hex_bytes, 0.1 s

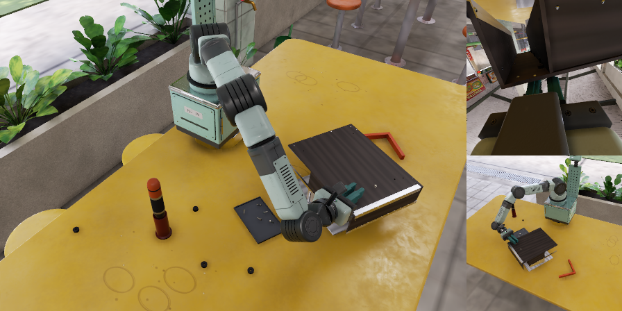R 327 748 665, 75 16 64, -65 2 76, 15. Camera 911, 0 68 73, 100 0 0

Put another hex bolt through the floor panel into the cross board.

79D8167CD86688681BD6A
